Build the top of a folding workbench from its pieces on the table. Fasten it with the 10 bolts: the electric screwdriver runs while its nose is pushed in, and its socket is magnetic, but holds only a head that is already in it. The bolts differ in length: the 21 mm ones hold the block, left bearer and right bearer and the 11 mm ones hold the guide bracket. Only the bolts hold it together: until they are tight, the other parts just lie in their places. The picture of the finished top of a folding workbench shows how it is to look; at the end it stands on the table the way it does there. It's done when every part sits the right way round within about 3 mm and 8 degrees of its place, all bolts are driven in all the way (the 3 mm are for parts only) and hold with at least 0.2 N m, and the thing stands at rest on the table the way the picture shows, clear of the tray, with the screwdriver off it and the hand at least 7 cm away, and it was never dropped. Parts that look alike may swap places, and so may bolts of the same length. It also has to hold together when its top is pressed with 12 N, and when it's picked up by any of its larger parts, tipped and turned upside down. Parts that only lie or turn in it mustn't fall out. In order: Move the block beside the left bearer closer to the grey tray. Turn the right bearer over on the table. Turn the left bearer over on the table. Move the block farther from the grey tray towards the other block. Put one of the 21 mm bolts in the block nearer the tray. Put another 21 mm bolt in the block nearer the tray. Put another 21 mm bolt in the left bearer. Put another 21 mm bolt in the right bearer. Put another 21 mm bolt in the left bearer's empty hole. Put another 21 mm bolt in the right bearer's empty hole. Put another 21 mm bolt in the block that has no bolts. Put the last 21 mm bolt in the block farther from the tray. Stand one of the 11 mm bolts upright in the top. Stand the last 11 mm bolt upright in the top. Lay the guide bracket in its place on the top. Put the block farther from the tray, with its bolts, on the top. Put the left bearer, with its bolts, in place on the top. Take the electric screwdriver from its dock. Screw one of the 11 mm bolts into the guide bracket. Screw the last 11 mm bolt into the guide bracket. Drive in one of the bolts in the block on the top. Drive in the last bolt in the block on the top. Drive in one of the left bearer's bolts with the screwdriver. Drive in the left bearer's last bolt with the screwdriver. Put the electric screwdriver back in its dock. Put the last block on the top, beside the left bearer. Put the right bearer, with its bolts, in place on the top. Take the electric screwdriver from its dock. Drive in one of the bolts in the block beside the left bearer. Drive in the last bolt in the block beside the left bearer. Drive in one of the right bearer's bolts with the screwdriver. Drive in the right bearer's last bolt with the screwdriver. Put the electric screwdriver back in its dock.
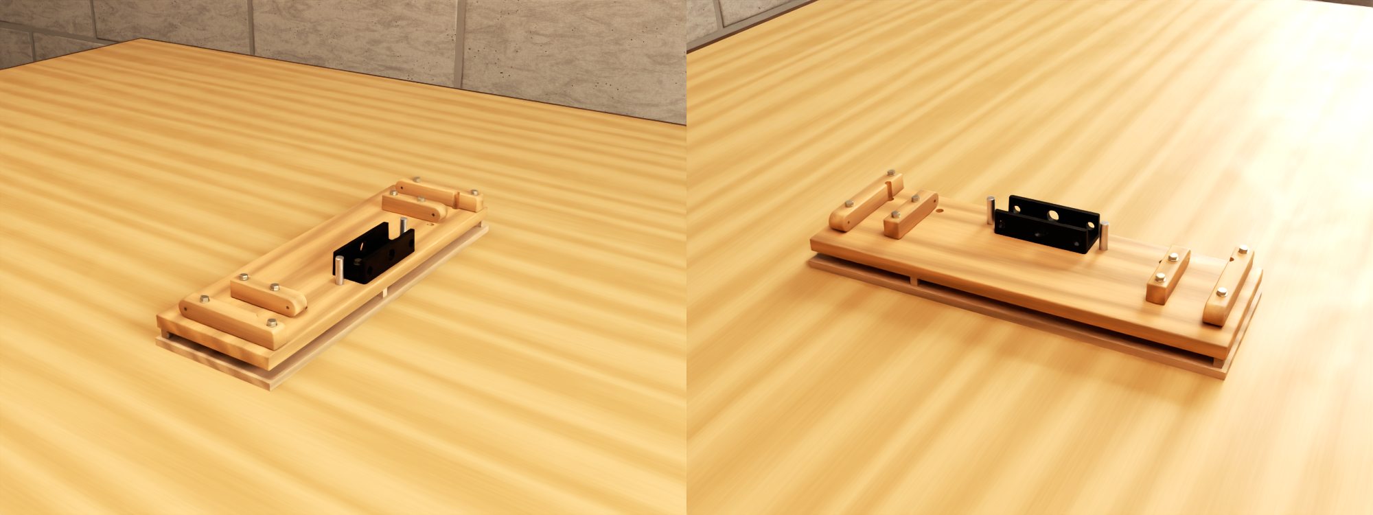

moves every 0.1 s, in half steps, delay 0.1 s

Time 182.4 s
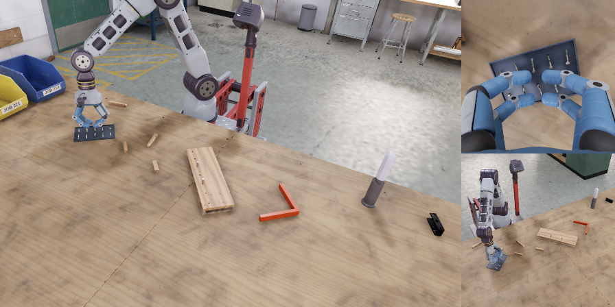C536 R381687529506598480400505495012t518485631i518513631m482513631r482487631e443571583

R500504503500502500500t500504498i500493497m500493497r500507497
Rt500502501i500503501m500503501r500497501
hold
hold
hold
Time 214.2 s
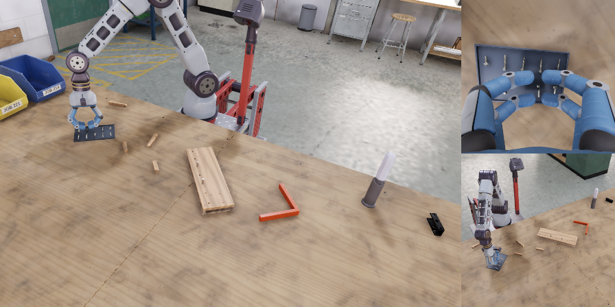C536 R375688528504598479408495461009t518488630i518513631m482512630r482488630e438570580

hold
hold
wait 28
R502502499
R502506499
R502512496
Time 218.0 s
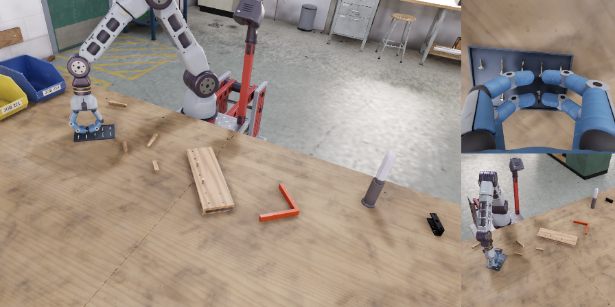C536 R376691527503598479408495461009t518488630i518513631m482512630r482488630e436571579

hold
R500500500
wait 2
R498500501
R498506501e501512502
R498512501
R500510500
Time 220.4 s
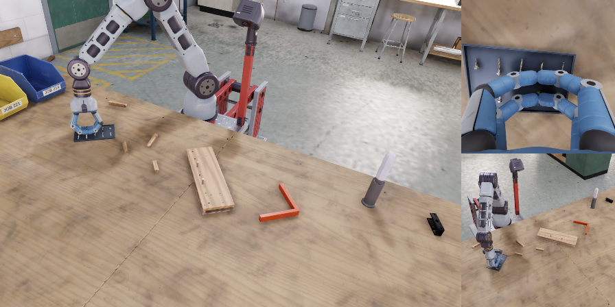C536 R376693527503598480408495461000t518493630i518506630m482506630r482493630e436572578

Rt500503498m500494496r500506496
R500498500i500494497m500493496r500507496
R500486500t500504497i500493496m500492495r500508495
R500472500t500503498r500508496e503476500
R500466500e499464498
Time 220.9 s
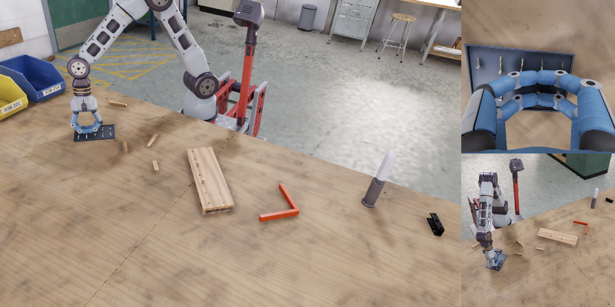C536 R376691527503598479408495461000t518494629i518505630m482506630r482493630e437572579

R500472500
Ri500494496
hold
hold
hold
hold
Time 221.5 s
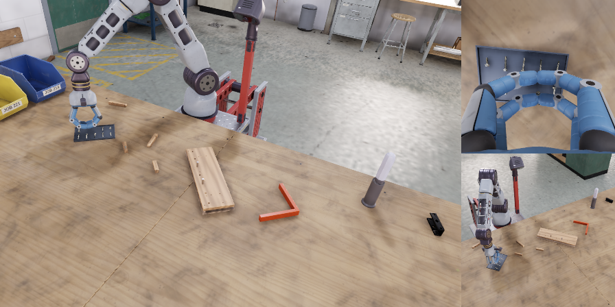C536 R376687527503598479408495461000t518494629i518505629m482506630r482493630e437567579

hold
hold
Rt500501499i500497498m500496497r500504497
hold
hold
Rt500502499r500504498
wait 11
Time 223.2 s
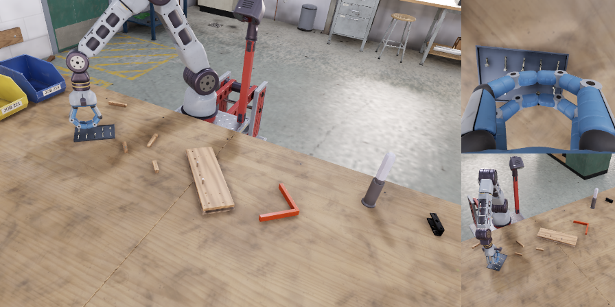C536 R376687527503598479408495461000t518493629i518505629m482506630r482493630e437567579

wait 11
R502496499499498498500
R508490497495496497500
R519482492485492491500
R534474485475486484500
R551470480466480476500
R563468476459476471500
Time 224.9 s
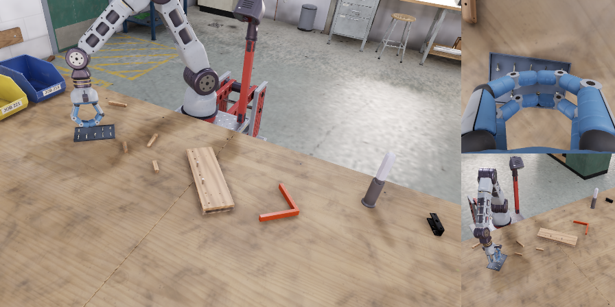C536 R380683525511595470410496456000t518493629i518505629m482506630r482493630e438566581

R566470473455474466500
R566472471453474463500
R563478470453474460500m500496498
R562482472455474459500m500495498
R561490474456474458500t500503499i500496498m500494497r500505497
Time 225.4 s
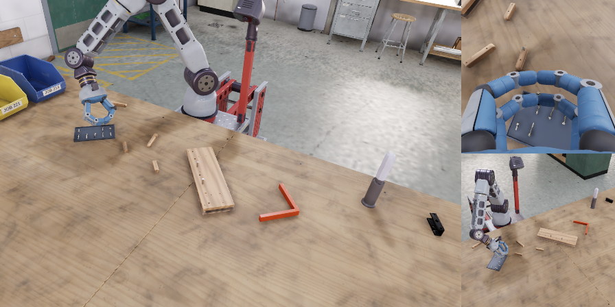C536 R398675517545569444422499437000t518493629i518505629m482506630r482493630e433568583

R563496476458474457500t500504498i500495497r500506496
R559506474464476457500i500494497m500493496r500507496
R552514472468478459500i500494496
R541524478474482467500
R529528485481488476500
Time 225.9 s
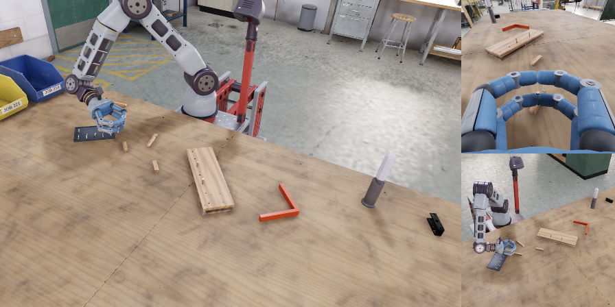C536 R414673510575526440437500422000t518494629i518505629m482506630r482493630e417581573

R515524493490494487500i500495497m500494496r500506496
R506518498t500501500i500497499m500496498r500504498
R500510500t500501500
Rt500502499i500497498
hold
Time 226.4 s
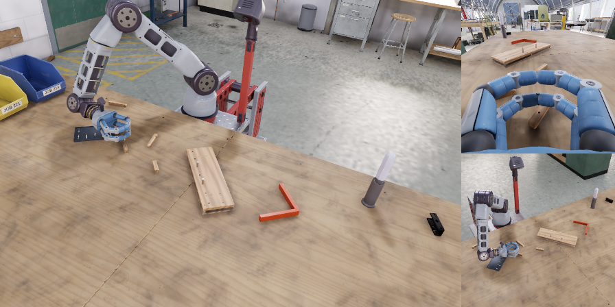C536 R418678508581512442442500419000t518493630i518505630m482506630r482493630e410590567

hold
R500500500500498500500
Rt500502499
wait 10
R500502500
R501504502
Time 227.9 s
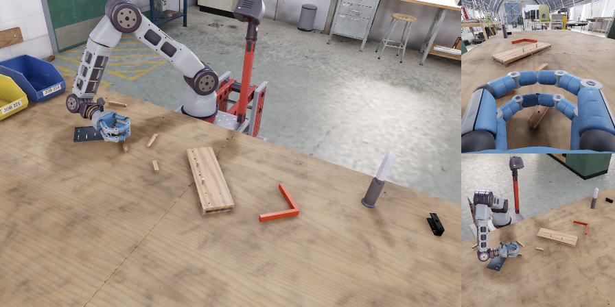C536 R418678508581512443443500418000t518493630i518506630m482506630r482493630e410590567

R501510502
R500516500
R499516498
R500512500
R501508502
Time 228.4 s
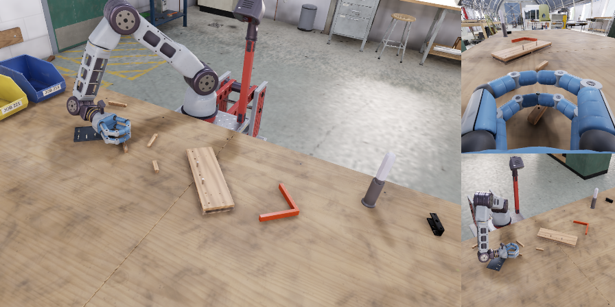C536 R418681508581512443443500418000t518493630i518506630m482506630r482493630e408592566

hold
hold
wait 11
R499500498
hold
hold
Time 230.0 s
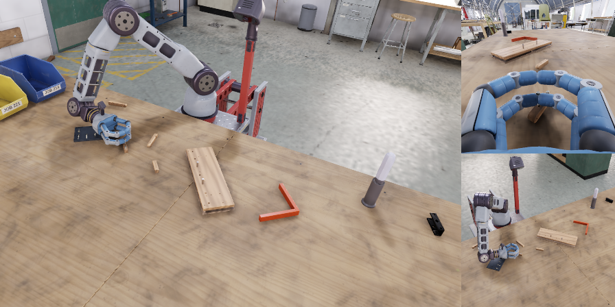C536 R418682508581512443443500418000t518493630i518506630m482506630r482493630e408592566

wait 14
R498502501
R498500501
R498500501497500500500
hold
hold
